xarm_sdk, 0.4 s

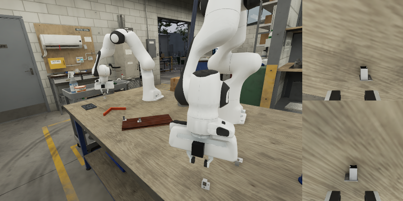R 316 -789 823, 16 17 -97, -74 67 0, 30. L 569 472 832, 11 4 -99, -34 94 0, 30. Camera 923 667 1168, -62 -72 -30, -74 67 -7
right.set_servo_cartesian([315.6, -788.9, 822.5, 180.0, 13.5, -132.3])
right.set_gripper_position(321)
left.set_servo_cartesian([569.2, 472.5, 832.2, -180.0, 7.0, -160.2])
left.set_gripper_position(320)

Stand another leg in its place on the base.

right.set_servo_cartesian([314.2, -787.6, 788.7, 180.2, 28.2, -132.9])
left.set_servo_cartesian([569.0, 472.8, 832.4, -180.0, 7.0, -160.2])
